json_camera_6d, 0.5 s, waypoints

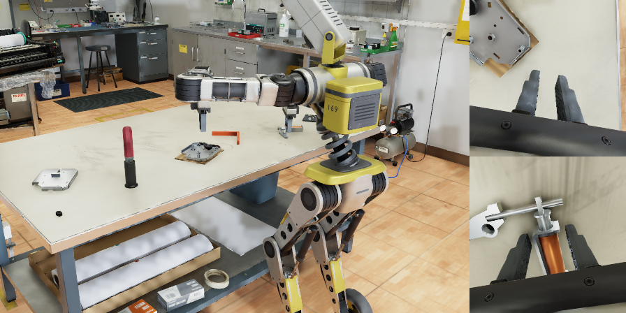R 263 -141 2310, -1 89 45, -9 -45 89, 46. L -124 -113 1822, -1 93 37, 20 36 -91, 22. Base. Camera 730, 1 -93 -37
{"right": {"position": [0.263, -0.141, 2.310], "rotation": [-0.996, 0.030, -0.084, -0.089, -0.450, 0.889], "gripper": 0.046}, "left": {"position": [-0.124, -0.113, 1.822], "rotation": [0.979, -0.064, 0.193, 0.204, 0.360, -0.911], "gripper": 0.022}, "base": [0.000, 0.000, 0.000]}

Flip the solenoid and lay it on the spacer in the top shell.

{"right": {"position": [0.263, -0.141, 2.309], "rotation": [-0.995, 0.031, -0.091, -0.096, -0.462, 0.882], "gripper": 0.000}, "left": {"position": [-0.124, -0.113, 1.823], "rotation": [0.979, -0.066, 0.192, 0.202, 0.354, -0.913], "gripper": 0.022}, "base": [0.000, 0.000, 0.000]}
